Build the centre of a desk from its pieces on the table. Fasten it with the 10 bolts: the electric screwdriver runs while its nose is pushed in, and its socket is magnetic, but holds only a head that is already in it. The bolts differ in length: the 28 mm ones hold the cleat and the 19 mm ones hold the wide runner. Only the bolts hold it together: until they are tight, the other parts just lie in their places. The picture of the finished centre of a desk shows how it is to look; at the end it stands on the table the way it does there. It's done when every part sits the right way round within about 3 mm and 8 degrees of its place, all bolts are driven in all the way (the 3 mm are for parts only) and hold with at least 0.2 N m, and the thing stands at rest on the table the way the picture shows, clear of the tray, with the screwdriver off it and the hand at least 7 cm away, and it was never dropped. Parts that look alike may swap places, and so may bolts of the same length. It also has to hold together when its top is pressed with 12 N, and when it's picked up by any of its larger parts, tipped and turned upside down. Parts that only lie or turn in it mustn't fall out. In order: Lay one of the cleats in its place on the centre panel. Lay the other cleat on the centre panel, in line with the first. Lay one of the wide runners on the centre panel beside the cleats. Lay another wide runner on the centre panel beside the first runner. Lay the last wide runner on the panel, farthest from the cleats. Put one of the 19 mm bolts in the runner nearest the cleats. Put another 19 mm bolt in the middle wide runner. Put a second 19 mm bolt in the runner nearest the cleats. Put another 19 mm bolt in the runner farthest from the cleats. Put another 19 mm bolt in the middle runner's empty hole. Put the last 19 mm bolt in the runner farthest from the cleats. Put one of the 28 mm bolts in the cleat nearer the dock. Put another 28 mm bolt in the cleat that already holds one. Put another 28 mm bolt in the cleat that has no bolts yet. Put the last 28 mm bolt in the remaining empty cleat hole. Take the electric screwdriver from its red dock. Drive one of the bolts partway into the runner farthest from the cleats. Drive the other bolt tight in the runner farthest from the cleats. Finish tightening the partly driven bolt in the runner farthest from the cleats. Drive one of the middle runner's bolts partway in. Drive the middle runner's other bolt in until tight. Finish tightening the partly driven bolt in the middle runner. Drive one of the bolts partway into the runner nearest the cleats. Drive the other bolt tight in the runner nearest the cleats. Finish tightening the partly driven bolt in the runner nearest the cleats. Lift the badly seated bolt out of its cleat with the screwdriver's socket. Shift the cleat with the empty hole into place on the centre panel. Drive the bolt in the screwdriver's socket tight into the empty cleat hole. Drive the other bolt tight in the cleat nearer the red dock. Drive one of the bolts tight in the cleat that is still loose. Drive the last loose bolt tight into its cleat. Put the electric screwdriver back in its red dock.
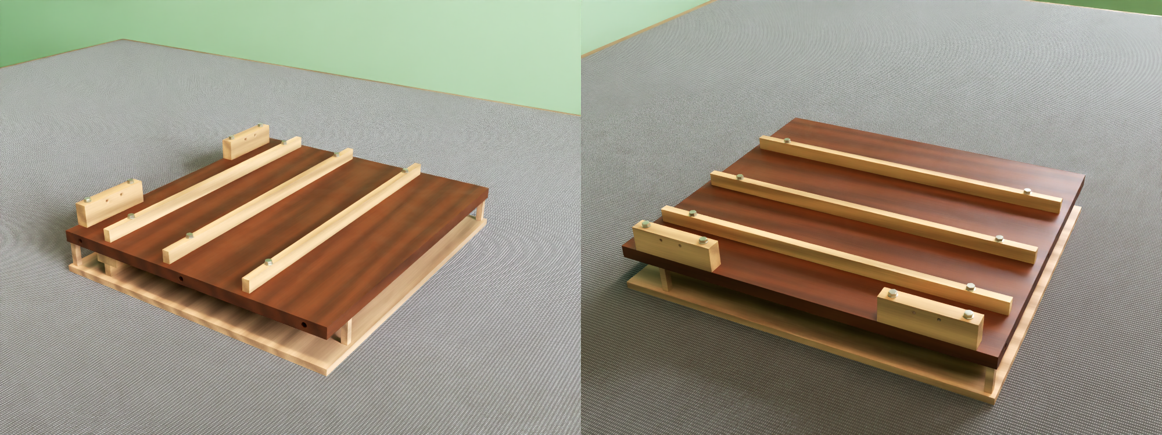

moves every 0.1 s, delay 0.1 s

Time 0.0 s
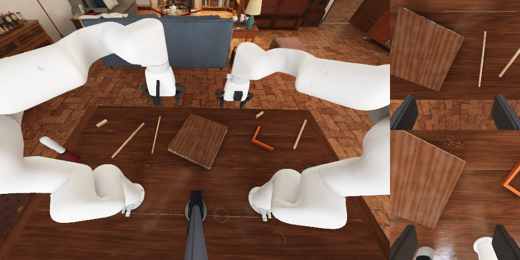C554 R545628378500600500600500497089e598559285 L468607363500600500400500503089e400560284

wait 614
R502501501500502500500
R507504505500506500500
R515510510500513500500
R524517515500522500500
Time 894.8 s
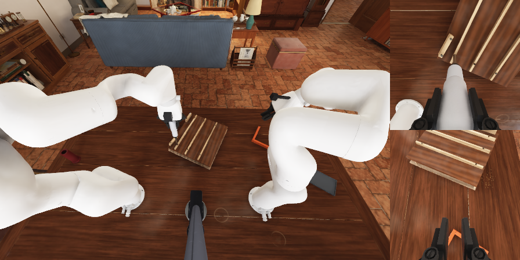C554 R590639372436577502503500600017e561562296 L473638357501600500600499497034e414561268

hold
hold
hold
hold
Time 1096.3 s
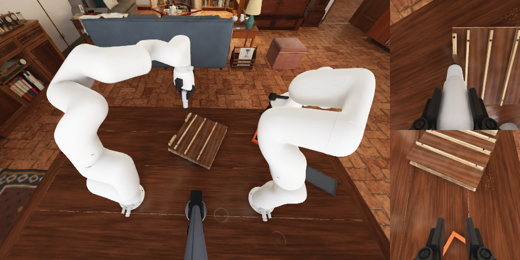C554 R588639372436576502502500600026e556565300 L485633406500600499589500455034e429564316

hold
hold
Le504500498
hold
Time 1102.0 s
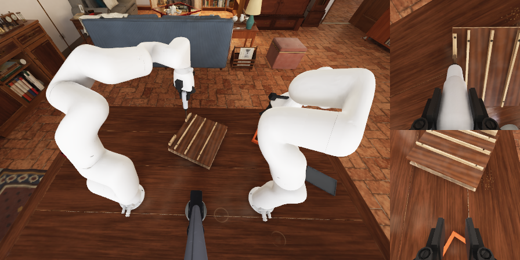C554 R588639372436576502502499600026e556565300 L485635406500600500589500455034e430564315

hold
hold
hold
L500506499
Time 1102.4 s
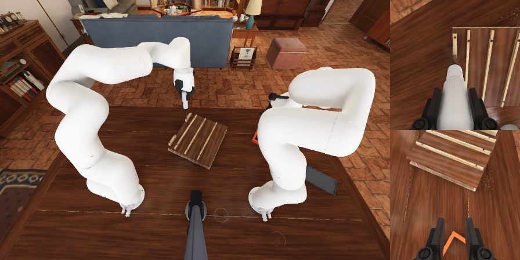C554 R588639372436576502502499600026e556565300 L485635406500600500589500455034e430564315

hold
hold
hold
hold
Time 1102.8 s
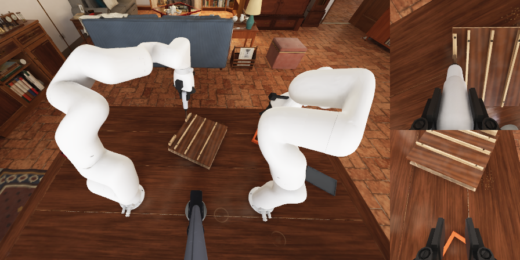C554 R588639372436576502502499600026e556565300 L485635406500600500589500455034e430564315

hold
hold
hold
L500506499
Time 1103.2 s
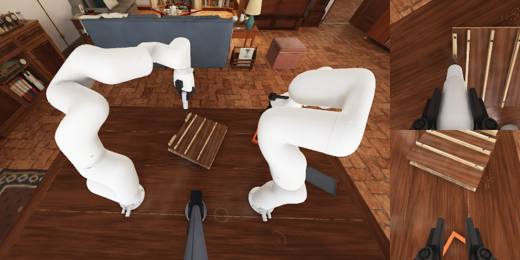C554 R588639372436576502502499600026e556565300 L485635406500600500589500455034e430564315

hold
hold
hold
hold
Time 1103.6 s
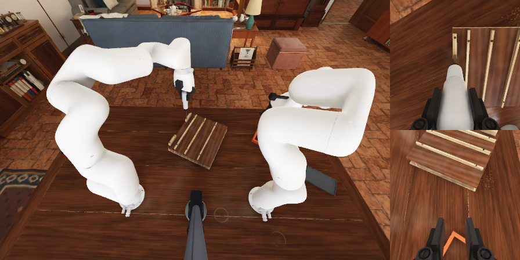C554 R588639372436576502502499600026e556565300 L485636406500600500589500455034e430564315

hold
hold
hold
hold
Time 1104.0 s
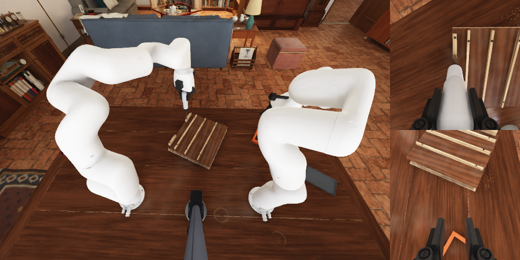C554 R588639372436576502502499600026e556565300 L485636406500600500589500455034e430564315

hold
hold
hold
L500506499
